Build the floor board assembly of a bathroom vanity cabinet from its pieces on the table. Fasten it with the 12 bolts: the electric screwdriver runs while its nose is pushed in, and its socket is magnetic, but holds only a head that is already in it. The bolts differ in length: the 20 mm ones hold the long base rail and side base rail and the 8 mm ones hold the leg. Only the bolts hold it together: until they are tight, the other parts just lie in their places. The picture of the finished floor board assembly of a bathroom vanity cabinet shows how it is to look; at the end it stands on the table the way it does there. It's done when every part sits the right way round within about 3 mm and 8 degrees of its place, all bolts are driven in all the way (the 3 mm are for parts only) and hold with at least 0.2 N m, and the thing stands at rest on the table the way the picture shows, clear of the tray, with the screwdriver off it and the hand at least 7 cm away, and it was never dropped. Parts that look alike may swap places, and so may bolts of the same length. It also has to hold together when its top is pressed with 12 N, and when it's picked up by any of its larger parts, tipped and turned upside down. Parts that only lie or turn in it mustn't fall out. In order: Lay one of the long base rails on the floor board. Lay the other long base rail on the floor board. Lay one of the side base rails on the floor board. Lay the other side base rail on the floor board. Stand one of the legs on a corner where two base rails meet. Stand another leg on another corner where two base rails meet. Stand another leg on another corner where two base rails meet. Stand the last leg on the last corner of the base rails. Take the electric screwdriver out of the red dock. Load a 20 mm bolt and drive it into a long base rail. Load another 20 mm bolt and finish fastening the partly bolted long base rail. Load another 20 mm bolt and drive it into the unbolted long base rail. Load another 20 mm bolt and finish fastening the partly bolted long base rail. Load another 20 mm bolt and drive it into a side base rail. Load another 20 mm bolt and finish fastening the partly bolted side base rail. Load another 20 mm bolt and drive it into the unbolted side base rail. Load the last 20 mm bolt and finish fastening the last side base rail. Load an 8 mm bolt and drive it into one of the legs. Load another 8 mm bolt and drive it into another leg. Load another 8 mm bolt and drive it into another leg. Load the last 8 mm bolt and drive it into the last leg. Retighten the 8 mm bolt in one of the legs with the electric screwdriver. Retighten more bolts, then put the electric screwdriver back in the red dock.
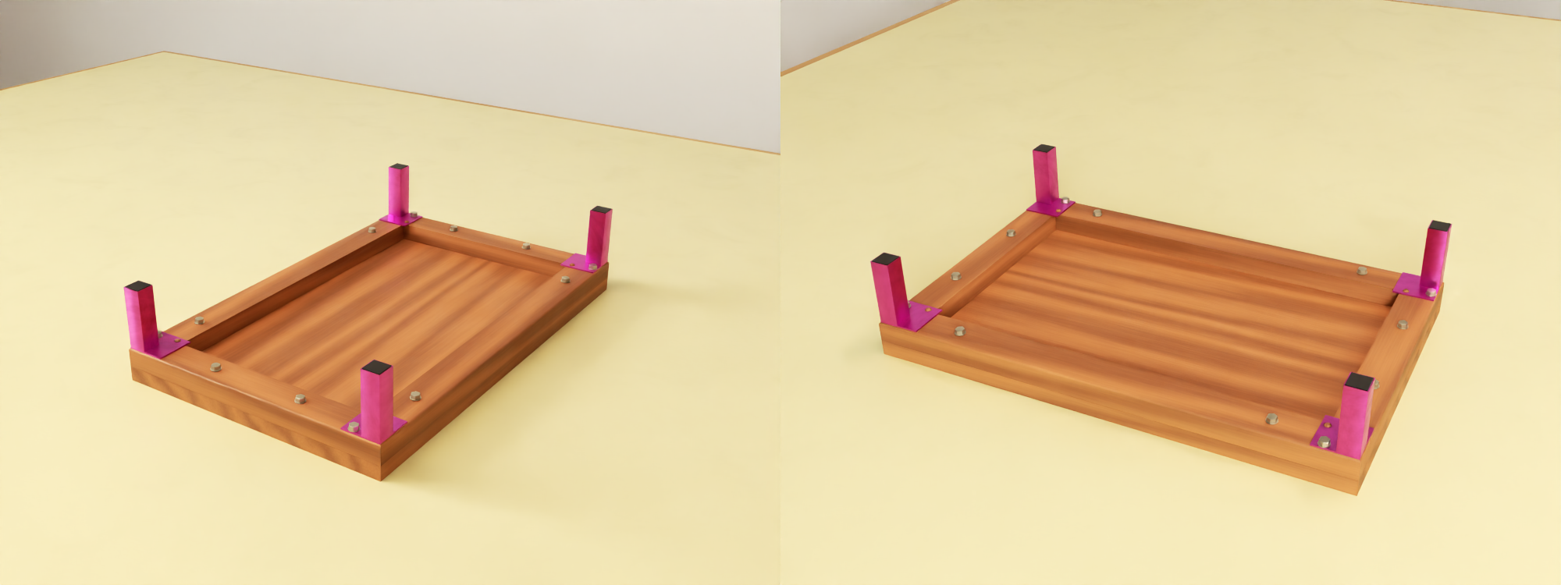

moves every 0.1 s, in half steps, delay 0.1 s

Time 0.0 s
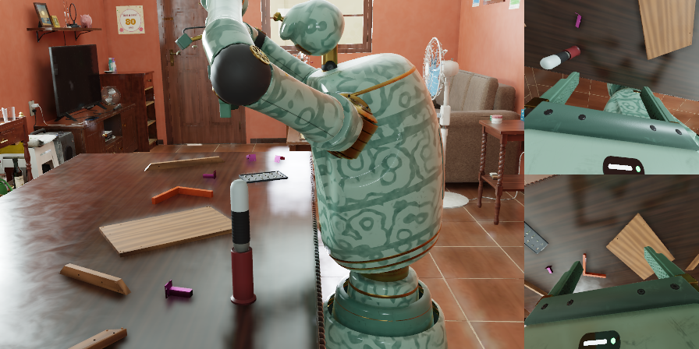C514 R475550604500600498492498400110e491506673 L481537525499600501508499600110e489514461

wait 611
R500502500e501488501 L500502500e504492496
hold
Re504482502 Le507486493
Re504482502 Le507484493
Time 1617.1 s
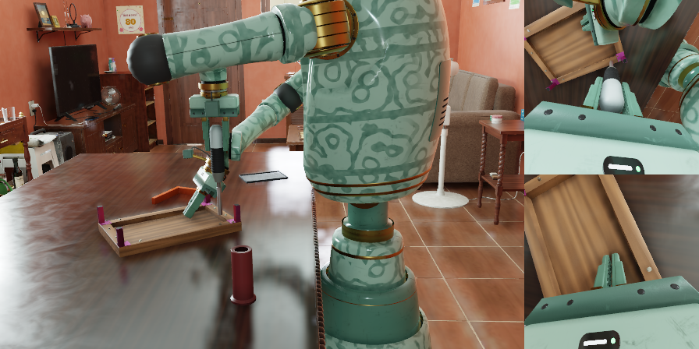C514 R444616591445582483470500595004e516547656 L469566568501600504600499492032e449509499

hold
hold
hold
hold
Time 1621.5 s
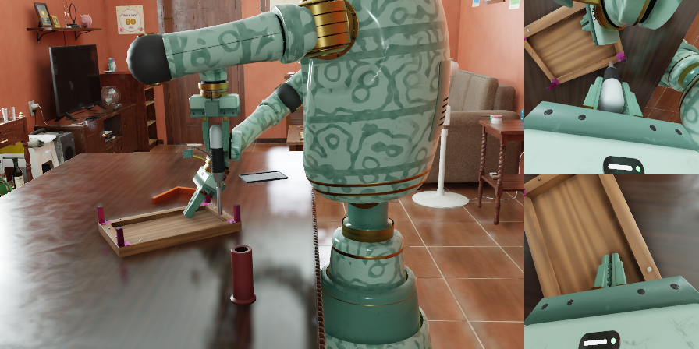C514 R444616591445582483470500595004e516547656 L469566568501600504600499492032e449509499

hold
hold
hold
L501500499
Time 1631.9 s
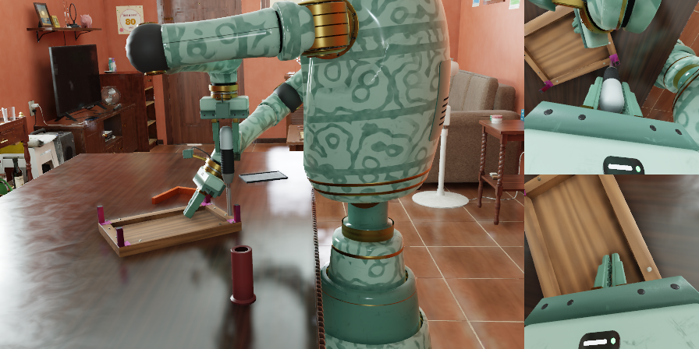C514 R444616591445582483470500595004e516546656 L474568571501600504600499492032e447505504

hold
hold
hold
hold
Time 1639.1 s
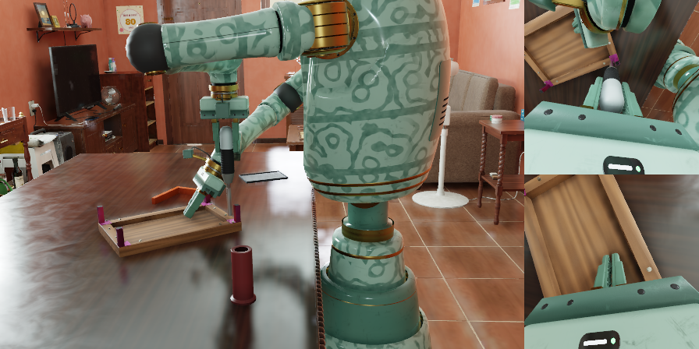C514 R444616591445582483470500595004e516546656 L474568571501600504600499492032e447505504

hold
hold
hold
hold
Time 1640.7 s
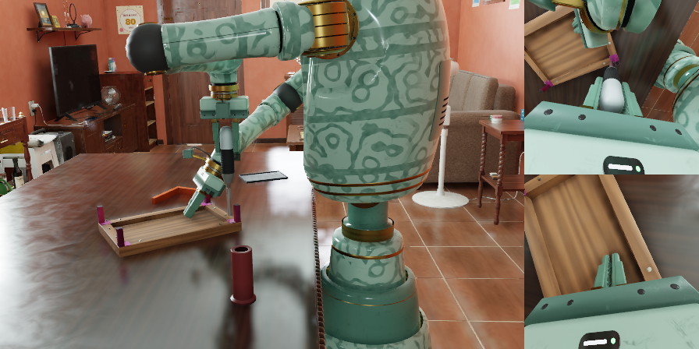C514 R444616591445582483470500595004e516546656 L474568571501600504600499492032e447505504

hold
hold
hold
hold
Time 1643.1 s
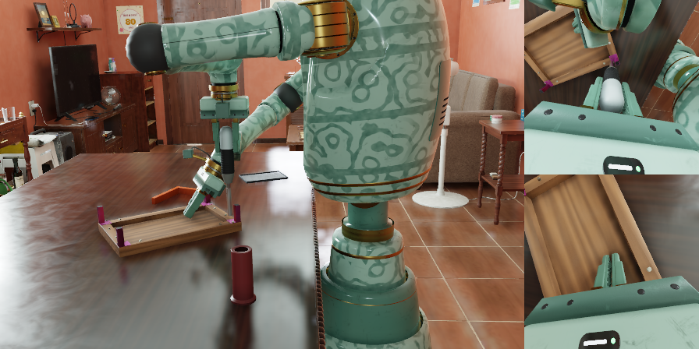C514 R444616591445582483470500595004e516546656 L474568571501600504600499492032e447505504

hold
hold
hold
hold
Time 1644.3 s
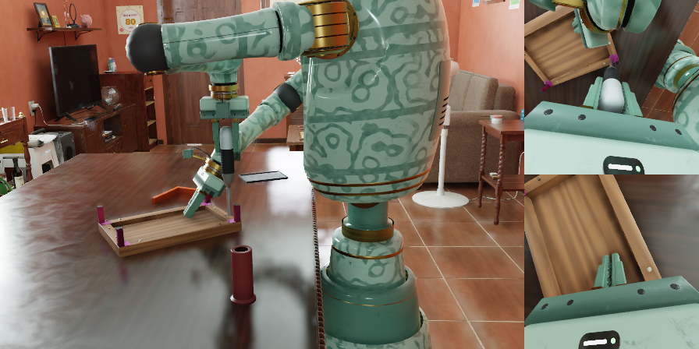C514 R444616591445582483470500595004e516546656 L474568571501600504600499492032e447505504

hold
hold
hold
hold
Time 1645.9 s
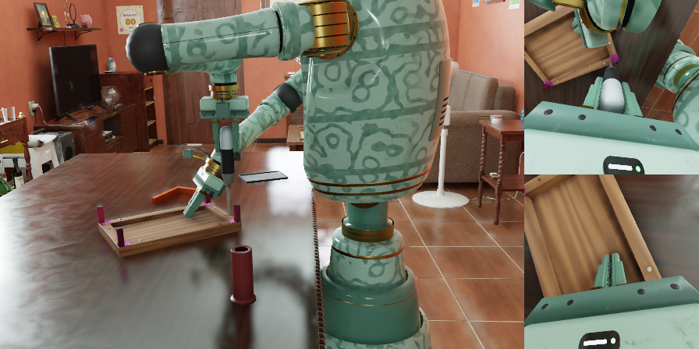C514 R444616591445582483470500595004e516546656 L474568571501600504600499492032e447505504

hold
hold
hold
hold
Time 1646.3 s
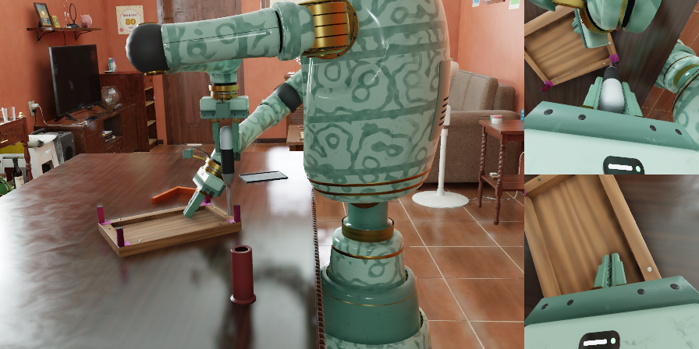C514 R444616591445582483470500595004e516546656 L474568571501600504600499492032e447505504

hold
hold
hold
hold
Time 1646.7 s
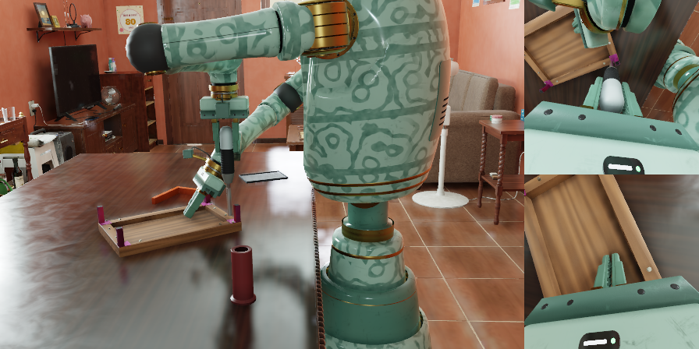C514 R444616591445582483470500595004e516546656 L474568571501600504600499492032e447505504

hold
hold
hold
hold
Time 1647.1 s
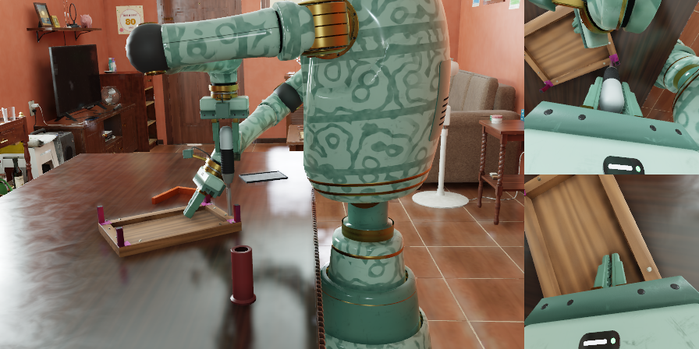C514 R444616591445582483470500595004e516546656 L474568571501600504600499492032e447505504

hold
hold
hold
hold
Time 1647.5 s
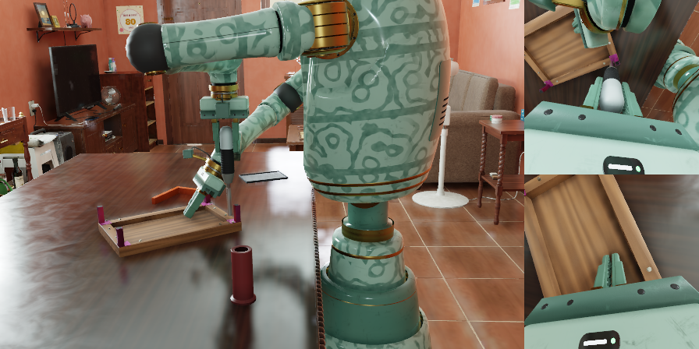C514 R444616591445582483470500595004e516546656 L474568571501600504600499492032e447505504

hold
hold
hold
hold
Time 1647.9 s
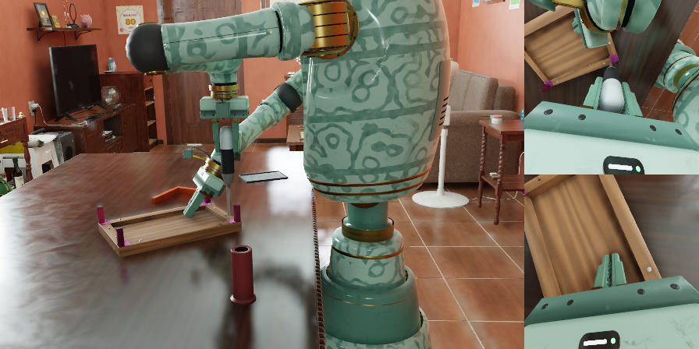C514 R444616591445582483470500595004e516546656 L474568571501600504600499492032e447505504

hold
L504500499
L507504496
L509508495
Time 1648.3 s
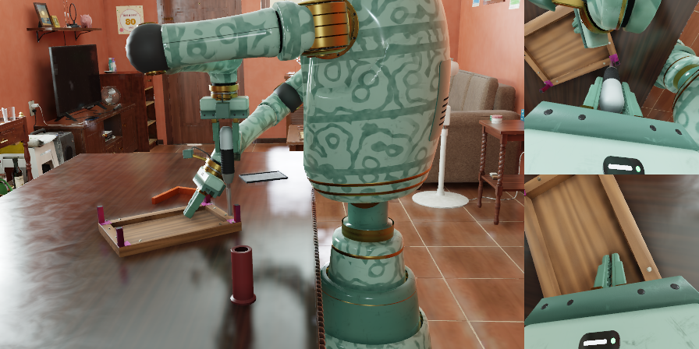C514 R444616591445582483470500595004e516546656 L475568570501600504600499492032e447505504

L509510495
L507508496
L504506499
L500504500
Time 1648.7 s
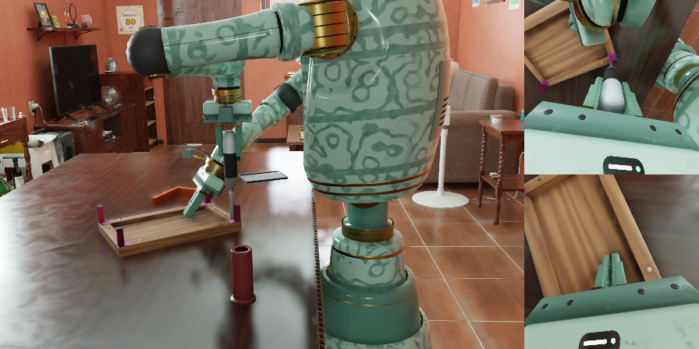C514 R444616591445582483470500595004e516546656 L476570570501600504600499492032e447507504

hold
hold
hold
hold
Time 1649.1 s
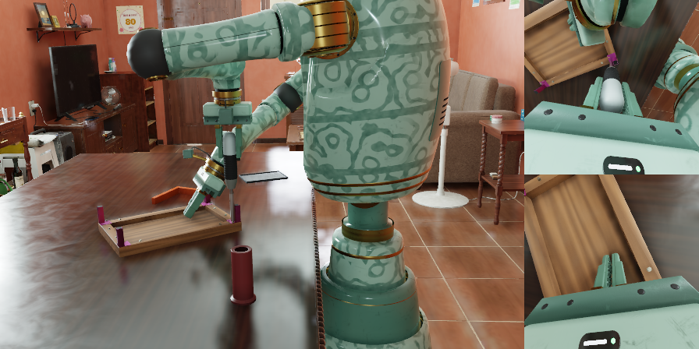C514 R444616591445582483470500595004e516546656 L476571570501600504600499492032e447507504

hold
hold
hold
hold
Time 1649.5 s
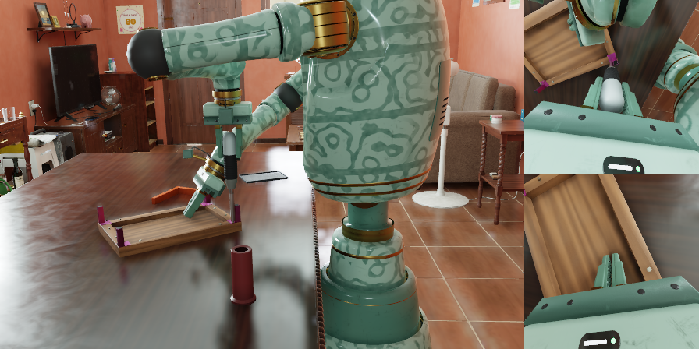C514 R444616591445582483470500595004e516546656 L476571570501600504600499492032e447507504

hold
hold
hold
L503500500
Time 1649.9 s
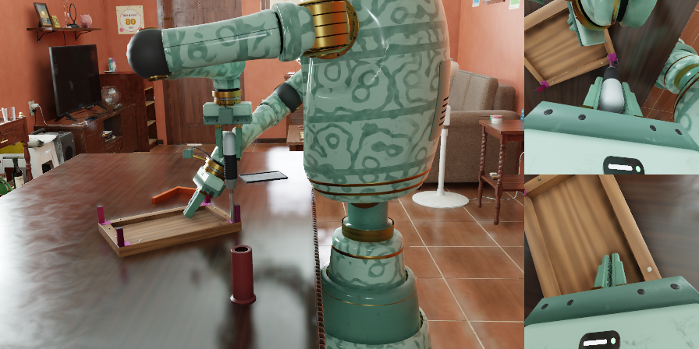C514 R444616591445582483470500595004e516546656 L476571570501600504600499492032e447507504

L503504500
L500508500
L500510500
L500510500
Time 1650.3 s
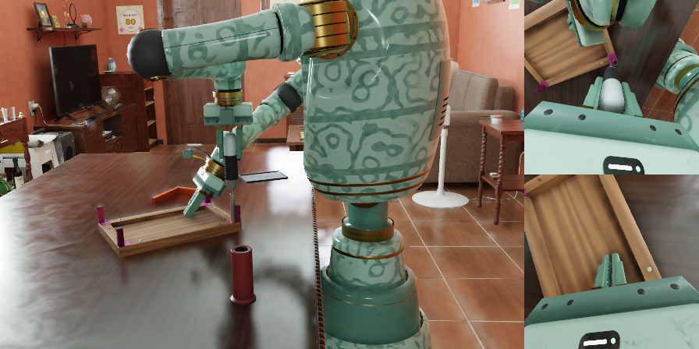C514 R444616591445582483470500595004e516546656 L476572570501600504600499492032e448508504

hold
hold
hold
L500506500
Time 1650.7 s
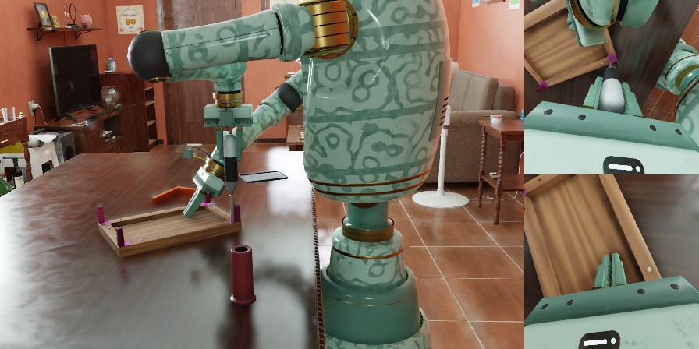C514 R444616591445582483470500595004e516546656 L476572570501600504600499493032e448508504

L500508500
hold
hold
L500508500
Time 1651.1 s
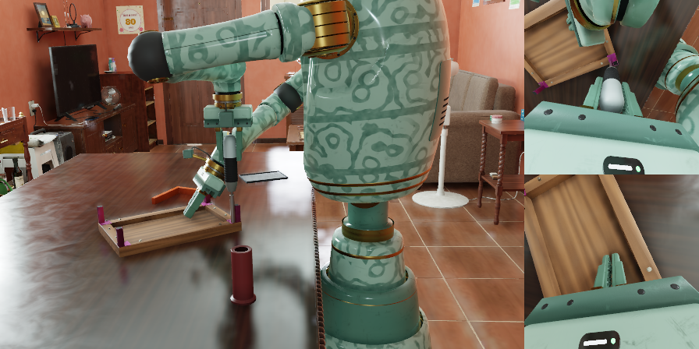C514 R444616591445582483470500595004e516546656 L476573570501600504600499492032e448509504

hold
hold
hold
hold
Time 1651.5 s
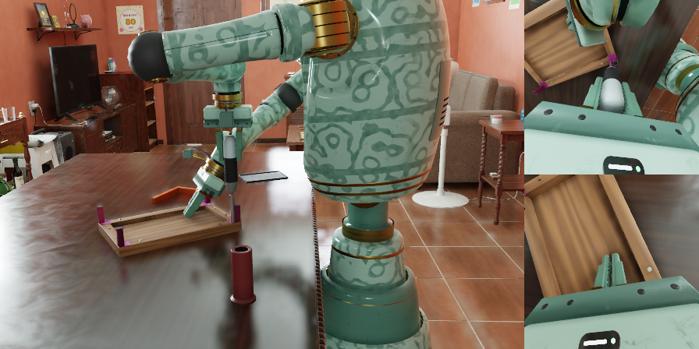C514 R444616591445582483470500595004e516546656 L476573570501600504600499492032e448509504

hold
hold
hold
hold
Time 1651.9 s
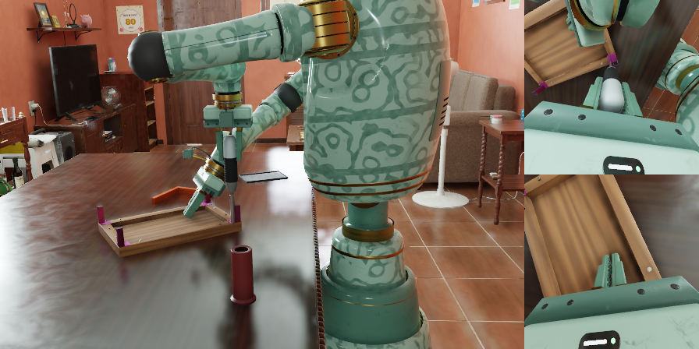C514 R444616591445582483470500595004e516546656 L476573570501600504600499492032e448509504

Le495466510
L500508500
hold
L501510499
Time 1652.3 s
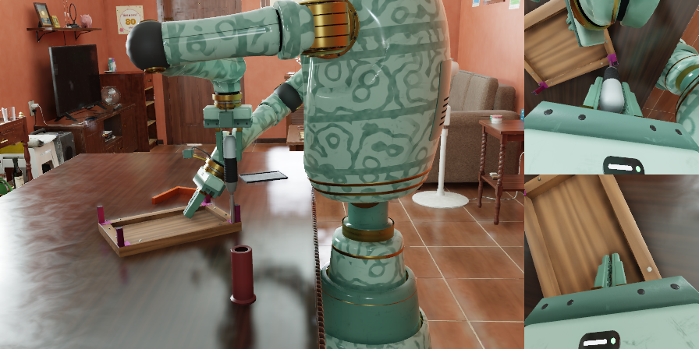C514 R444616591445582483470500595004e516546656 L476573570501600504600499492032e447504505

hold
L500508500
L500508500
hold
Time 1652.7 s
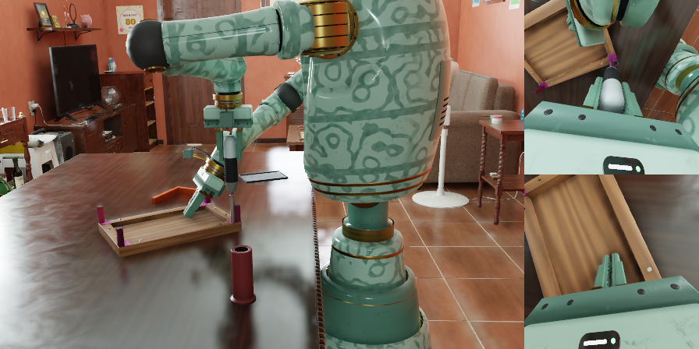C514 R444616591445582483470500595004e516546656 L476573570501600504600499492032e447504505

hold
hold
hold
hold
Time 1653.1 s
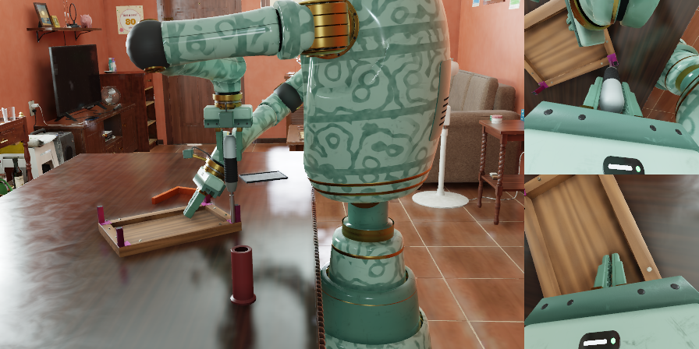C514 R444616591445582483470500595004e516546656 L476573570501600504600499492032e447504505

hold
hold
hold
hold
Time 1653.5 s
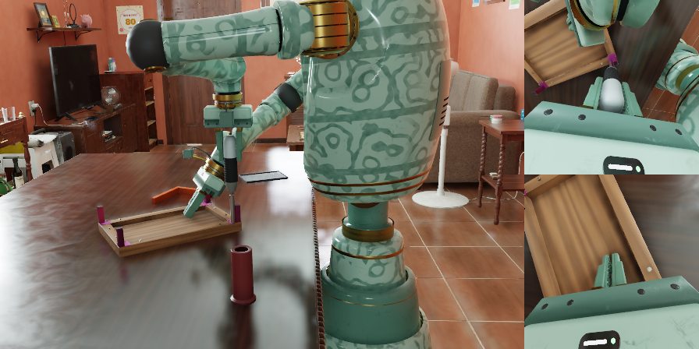C514 R444616591445582483470500595004e516546656 L476573570501600504600499492032e447504505

hold
hold
hold
hold
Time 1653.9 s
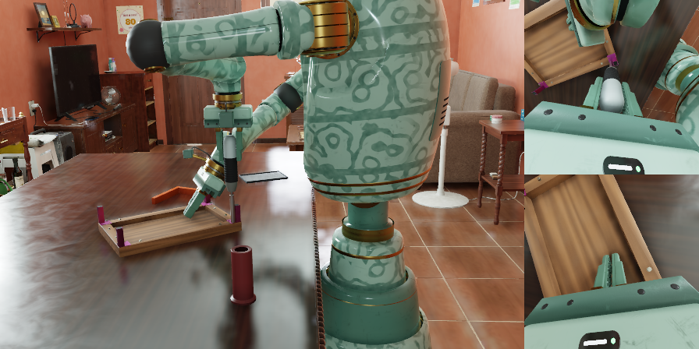C514 R444616591445582483470500595004e516546656 L476573570501600504600499492032e447504505

hold
hold
hold
hold
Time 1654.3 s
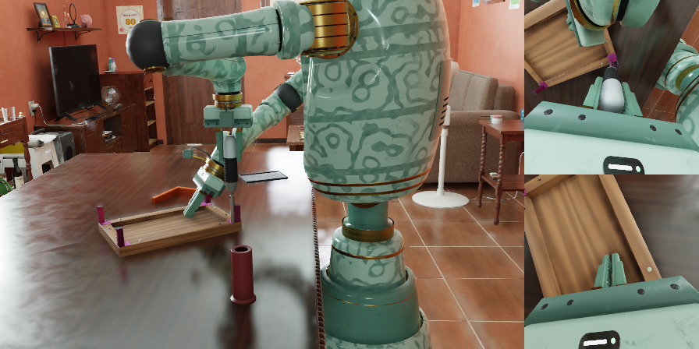C514 R444616591445582483470500595004e516546656 L476573570501600504600499492032e447504505

hold
hold
hold
hold
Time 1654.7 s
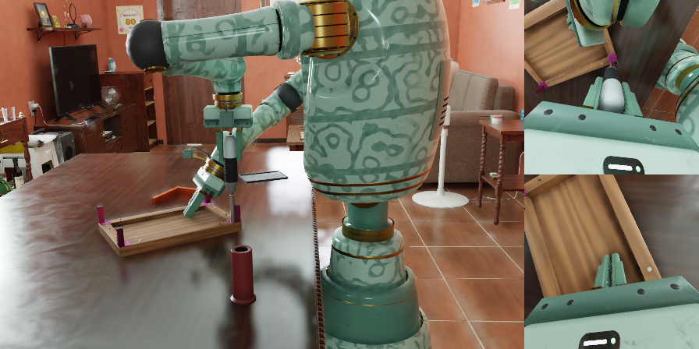C514 R444616591445582483470500595004e516546656 L476573570501600504600499492032e447504505

L500506500
L501474499
L500432497
L489420497
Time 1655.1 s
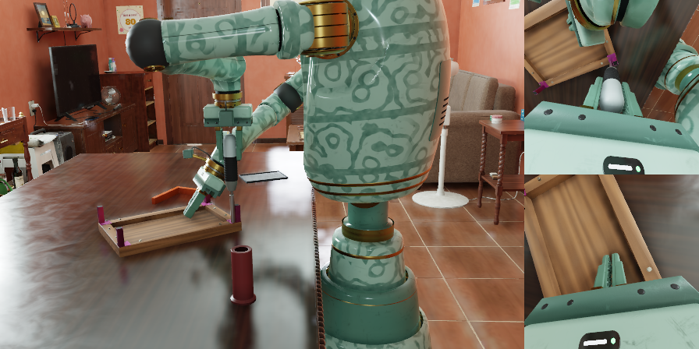C514 R444616591445582483470500595004e516546656 L476571570501600504600499492032e447502505

L470432497
L446456498
L427476497
L414490495
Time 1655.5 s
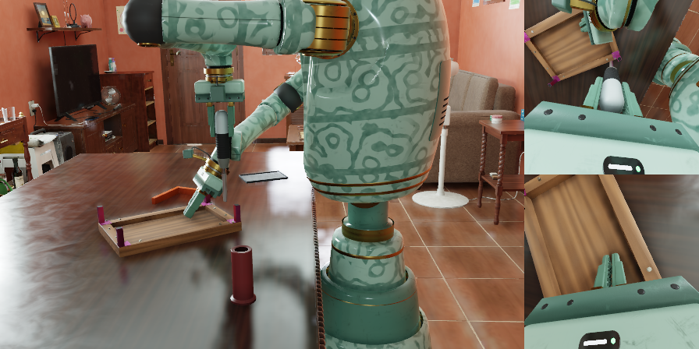C514 R444616591445582483470500595004e516546656 L470557569502600504600499492032e447492501

L407498493
L404498493
L403498491
L403496494
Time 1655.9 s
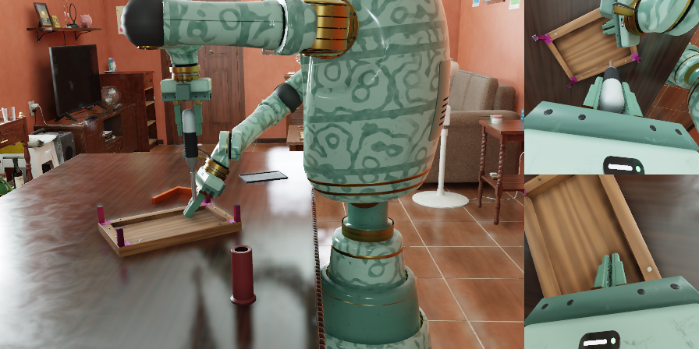C514 R444616591445582483470500595004e516546656 L450556568502600504600498492032e448494496

L405494497
L407494496
L407496496
L408496497
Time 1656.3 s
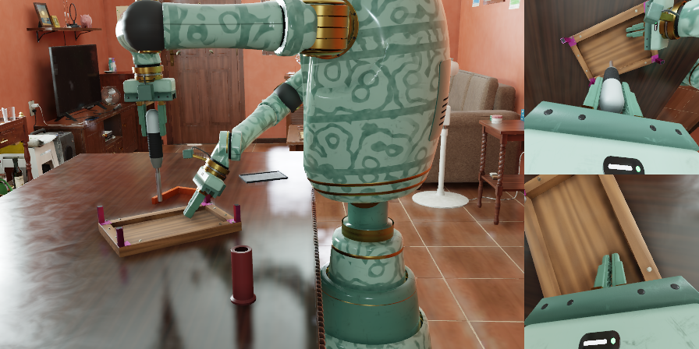C514 R444616591445582483470500595004e516546656 L429556566502600504600498492032e448495497

L409496499
L415498499
L424502497
L442514496
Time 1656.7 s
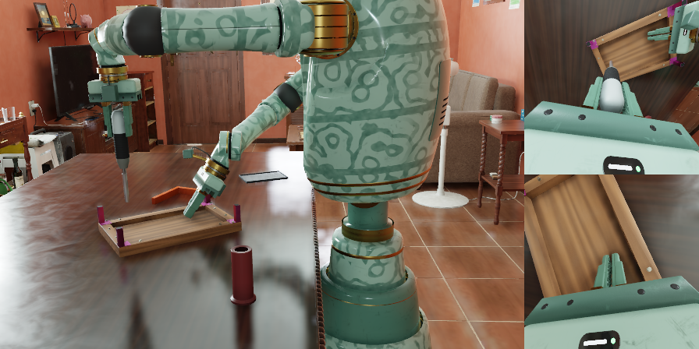C514 R444616591445582483470500595004e516546656 L410556566502600504600498492032e447497504

L463526498
L483534499
L494536500
L500530500
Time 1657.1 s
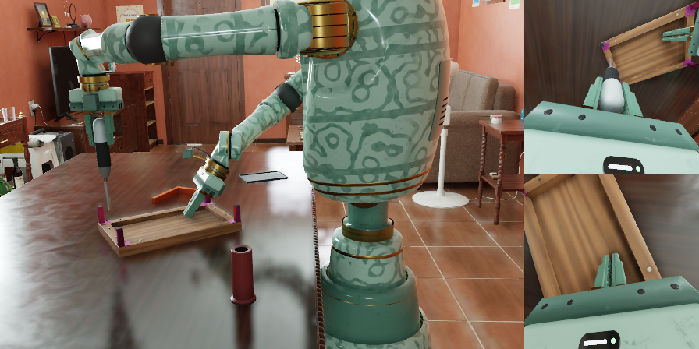C514 R444616591445582483470500595004e516546656 L401561565502600504600498492032e446501509

L501518501
L501508501
hold
hold
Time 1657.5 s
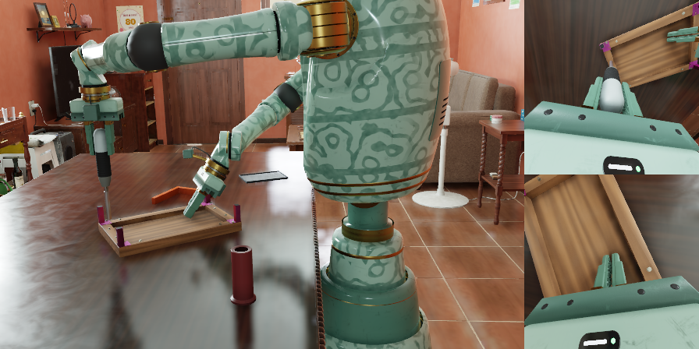C514 R444616591445582483470500595004e516546656 L400566565501600504600499492032e447504509

hold
hold
hold
hold
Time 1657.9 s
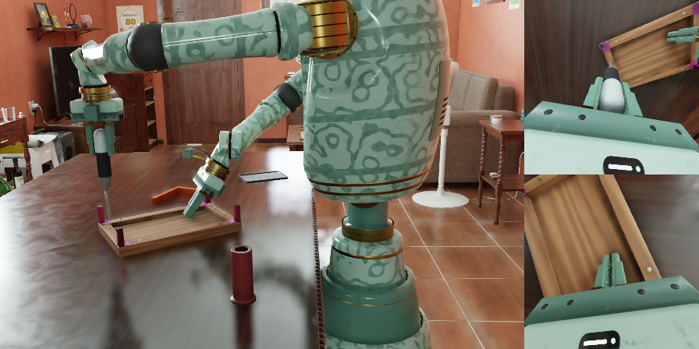C514 R444616591445582483470500595004e516546656 L400566565501600504600499492032e447504509

hold
hold
hold
hold
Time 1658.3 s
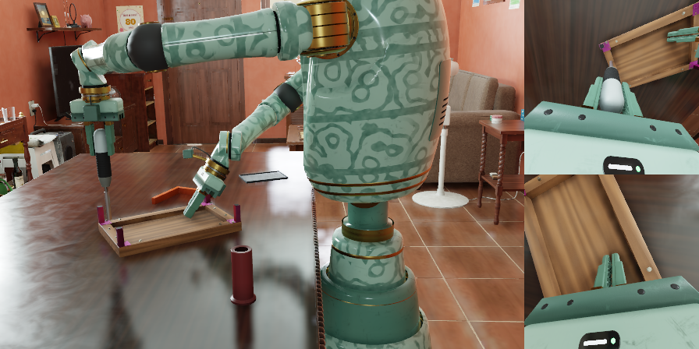C514 R444616591445582483470500595004e516546656 L400566565501600504600499492032e447504509

hold
hold
hold
hold
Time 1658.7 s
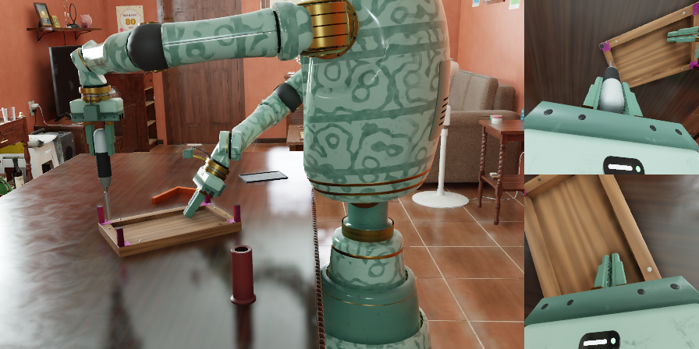C514 R444616591445582483470500595004e516546656 L400566565501600504600499492032e447504509

hold
hold
hold
hold
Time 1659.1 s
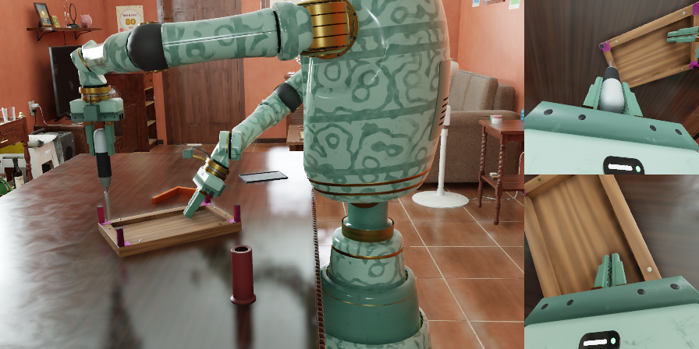C514 R444616591445582483470500595004e516546656 L400566565501600504600499492032e447504509

hold
hold
hold
hold
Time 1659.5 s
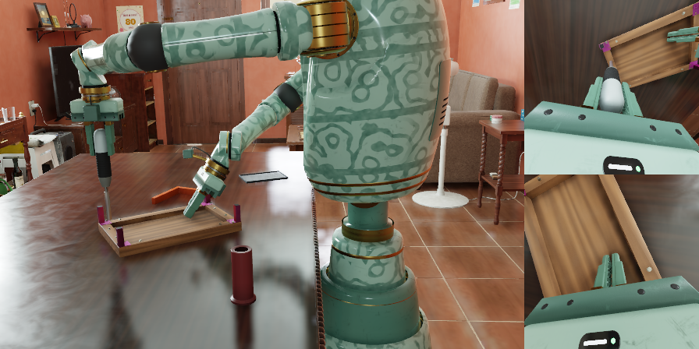C514 R444616591445582483470500595004e516546656 L400566565501600504600499492032e447504509

hold
hold
hold
hold
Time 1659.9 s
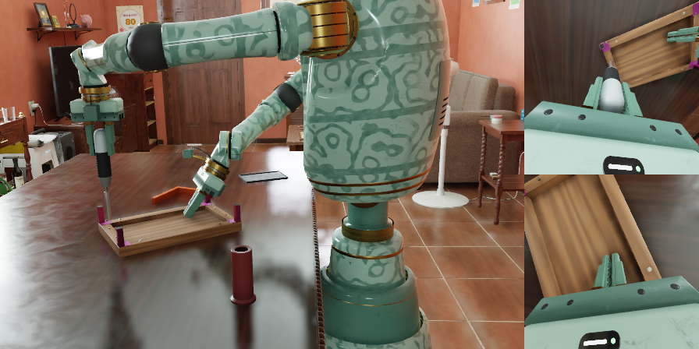C514 R444616591445582483470500595004e516546656 L400566565501600504600499492032e447504509

hold
hold
hold
hold
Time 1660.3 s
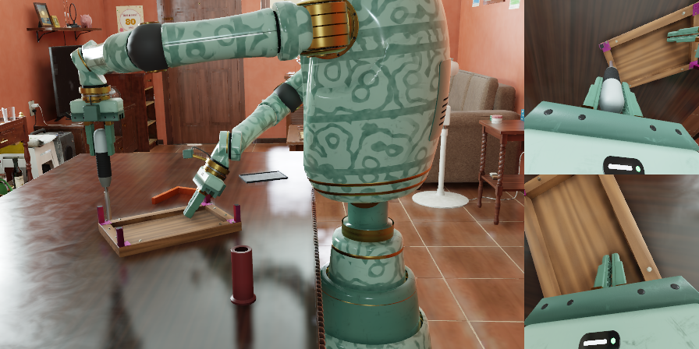C514 R444616591445582483470500595004e516546656 L400566565501600504600499492032e447504509

hold
hold
hold
hold
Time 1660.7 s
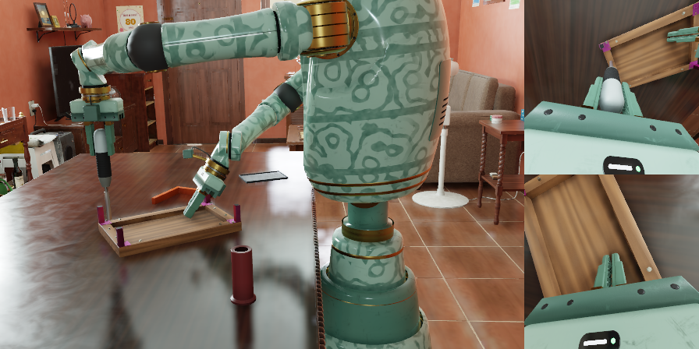C514 R444616591445582483470500595004e516546656 L400566565501600504600499492032e447504509

hold
hold
hold
hold
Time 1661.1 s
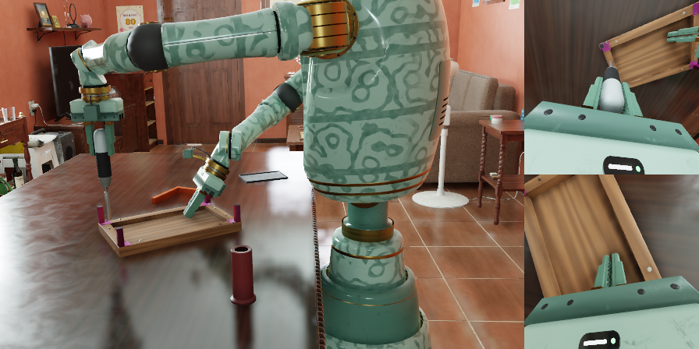C514 R444616591445582483470500595004e516546656 L400566565501600504600499492032e447504509

hold
hold
hold
hold
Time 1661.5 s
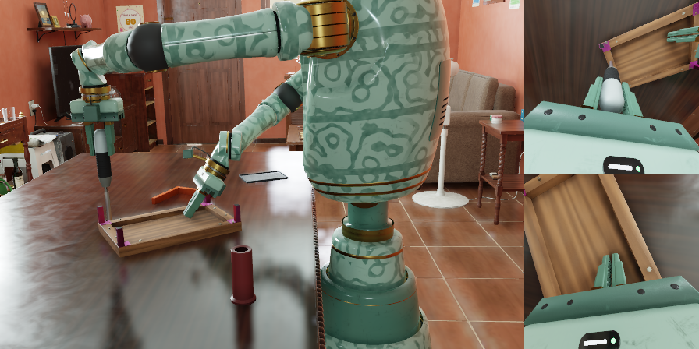C514 R444616591445582483470500595004e516546656 L400566565501600504600499492032e447504509

hold
hold
hold
hold
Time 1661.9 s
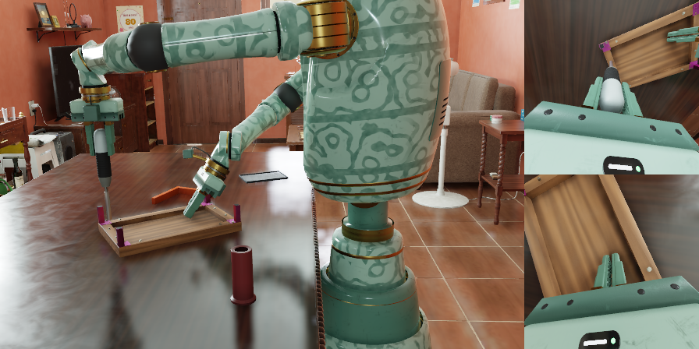C514 R444616591445582483470500595004e516546656 L400566565501600504600499492032e447504509

hold
hold
hold
hold
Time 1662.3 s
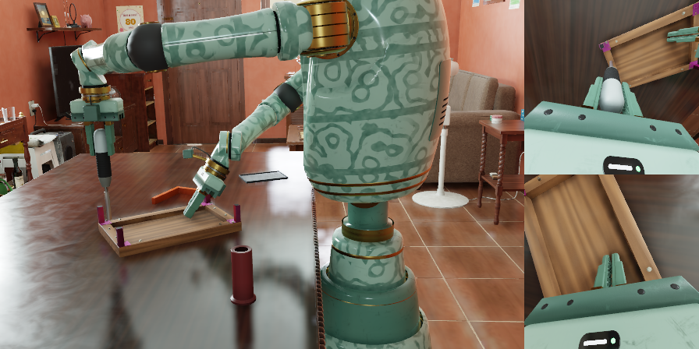C514 R444616591445582483470500595004e516546656 L400566565501600504600499492032e447504509

hold
hold
hold
hold
